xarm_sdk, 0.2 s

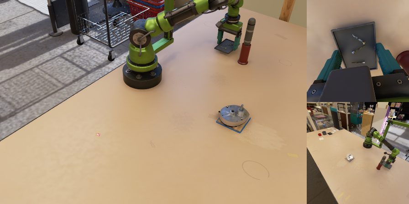R 164 443 27, 0 0 -100, 100 1 0, 78. Camera 749 -820 841, -48 57 -66, 77 64 0
arm.set_servo_cartesian([163.9, 442.7, 27.3, 179.8, 0.0, 90.4])
arm.set_gripper_position(704)

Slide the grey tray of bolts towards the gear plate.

arm.set_servo_cartesian([160.9, 424.5, 30.3, 179.8, 0.0, 87.4])
arm.set_gripper_position(613)
